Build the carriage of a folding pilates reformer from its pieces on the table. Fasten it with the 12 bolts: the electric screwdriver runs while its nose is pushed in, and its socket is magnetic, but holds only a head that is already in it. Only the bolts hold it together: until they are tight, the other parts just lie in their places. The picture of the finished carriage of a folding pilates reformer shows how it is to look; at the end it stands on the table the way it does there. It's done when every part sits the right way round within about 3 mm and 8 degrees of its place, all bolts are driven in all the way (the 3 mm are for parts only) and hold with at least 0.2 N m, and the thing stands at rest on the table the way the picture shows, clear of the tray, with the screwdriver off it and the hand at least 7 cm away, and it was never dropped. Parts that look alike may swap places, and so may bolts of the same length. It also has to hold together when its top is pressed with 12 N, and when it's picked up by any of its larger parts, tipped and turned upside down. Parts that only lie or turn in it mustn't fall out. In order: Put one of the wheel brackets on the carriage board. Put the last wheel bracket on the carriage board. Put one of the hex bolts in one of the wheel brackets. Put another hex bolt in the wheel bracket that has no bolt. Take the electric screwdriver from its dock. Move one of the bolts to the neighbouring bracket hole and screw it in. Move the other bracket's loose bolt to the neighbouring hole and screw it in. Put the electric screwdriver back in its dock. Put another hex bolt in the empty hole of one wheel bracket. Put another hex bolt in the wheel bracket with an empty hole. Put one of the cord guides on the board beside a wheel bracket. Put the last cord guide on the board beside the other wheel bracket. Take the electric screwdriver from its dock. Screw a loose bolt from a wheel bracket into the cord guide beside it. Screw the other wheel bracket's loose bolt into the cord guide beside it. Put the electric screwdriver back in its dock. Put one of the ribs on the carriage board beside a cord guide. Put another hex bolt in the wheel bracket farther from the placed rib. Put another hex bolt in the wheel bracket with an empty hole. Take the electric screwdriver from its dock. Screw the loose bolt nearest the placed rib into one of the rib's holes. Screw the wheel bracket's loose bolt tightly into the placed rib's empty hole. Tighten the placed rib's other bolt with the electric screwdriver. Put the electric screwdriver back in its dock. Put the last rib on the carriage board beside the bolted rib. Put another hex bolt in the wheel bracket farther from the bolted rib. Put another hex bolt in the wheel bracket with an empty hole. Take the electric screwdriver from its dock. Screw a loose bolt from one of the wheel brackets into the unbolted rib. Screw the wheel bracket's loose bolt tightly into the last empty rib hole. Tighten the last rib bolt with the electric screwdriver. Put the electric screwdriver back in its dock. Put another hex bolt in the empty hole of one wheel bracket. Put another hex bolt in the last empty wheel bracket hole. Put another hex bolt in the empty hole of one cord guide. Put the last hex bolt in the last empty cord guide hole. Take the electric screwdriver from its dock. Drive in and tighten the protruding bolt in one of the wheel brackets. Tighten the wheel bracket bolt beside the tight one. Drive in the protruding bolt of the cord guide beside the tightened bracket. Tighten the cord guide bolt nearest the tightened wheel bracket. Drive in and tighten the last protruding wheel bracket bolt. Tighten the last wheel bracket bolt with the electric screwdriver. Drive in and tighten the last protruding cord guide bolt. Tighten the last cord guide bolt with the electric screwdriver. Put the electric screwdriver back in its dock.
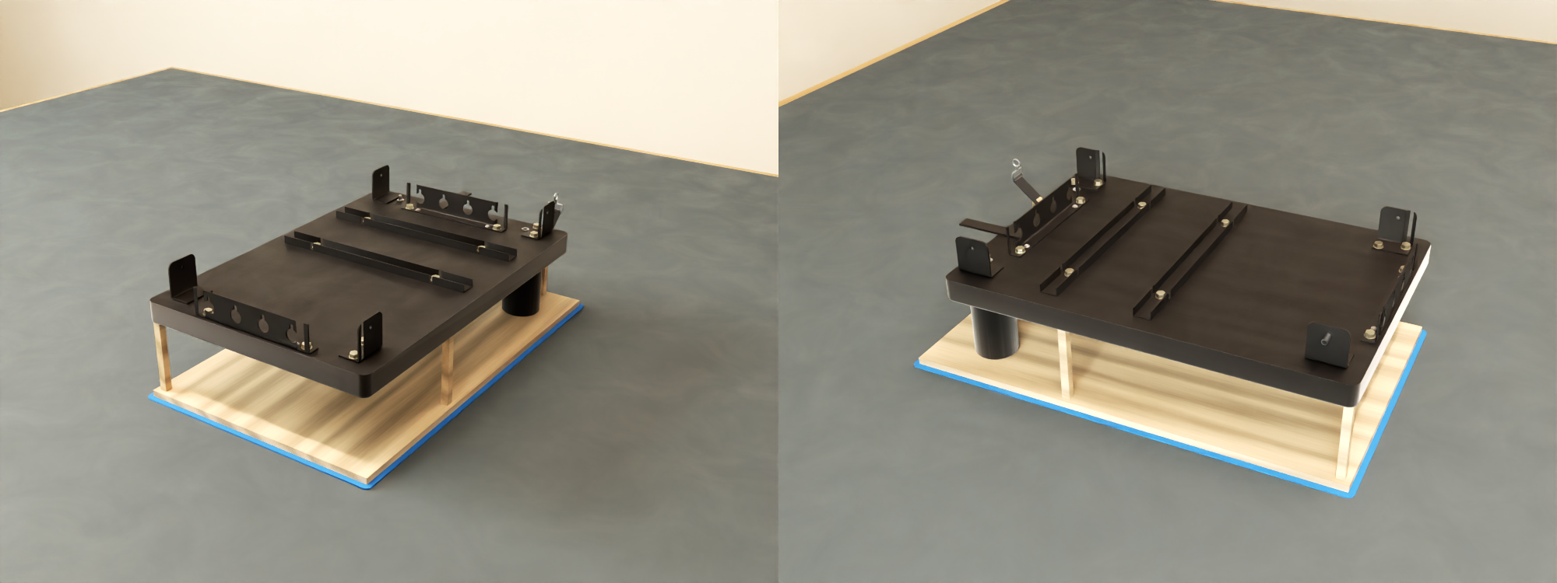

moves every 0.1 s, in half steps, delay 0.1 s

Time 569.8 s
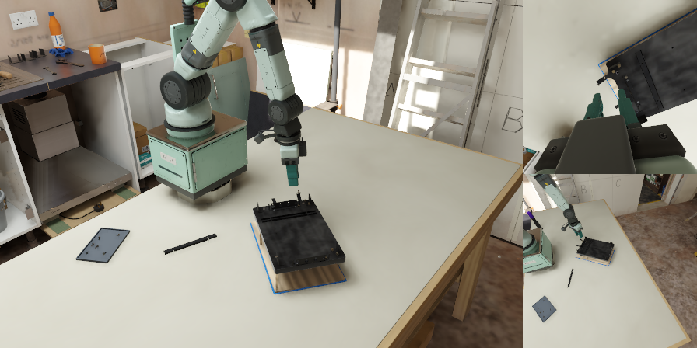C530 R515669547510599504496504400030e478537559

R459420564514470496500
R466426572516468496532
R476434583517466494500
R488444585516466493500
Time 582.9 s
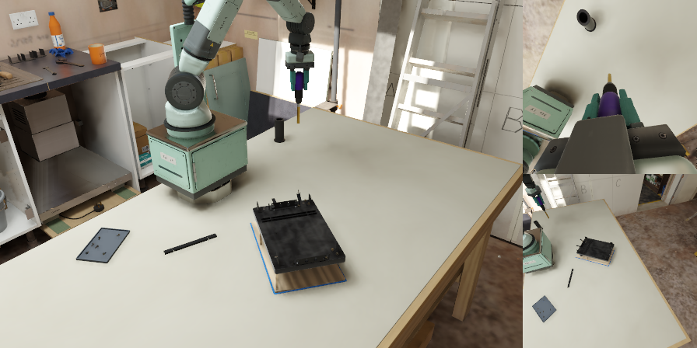C530 R531640640499600501600501501034e483534594

R523496391499564502500
R520496392499568502500
R517494393498572503500
R511494391498572503500
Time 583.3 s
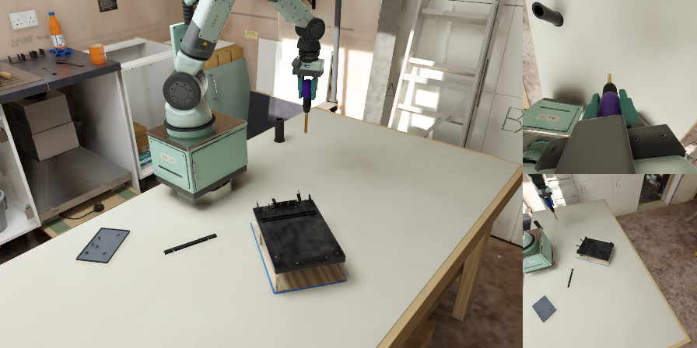C530 R535640617498600502588503453034e478532587

R507494391498574503500
R504496392498574503500
R501496390498576503500
R498496391498574503500
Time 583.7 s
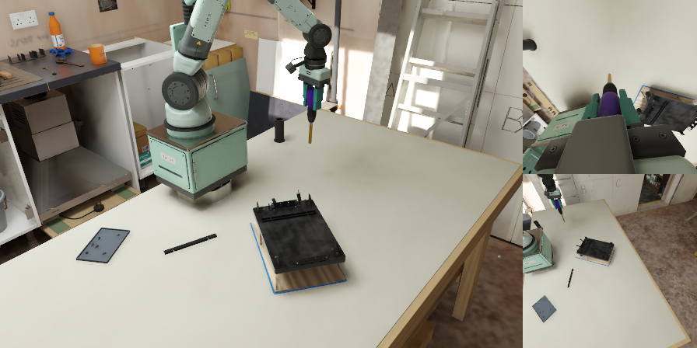C530 R536639594496600502551504414034e475530582

R497496392498572503500
R494498393498570503500
R487498394498570503500
R483500392497568505500
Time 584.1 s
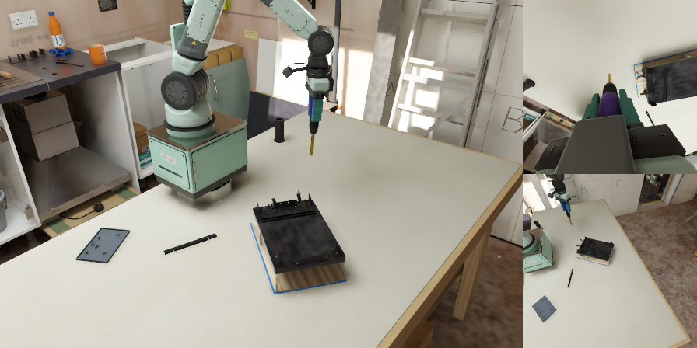C530 R535639568495600504495504400034e474530577

R483502392495562504500
R481506392496554502500
R478510398498548503500
R481518413498540503500
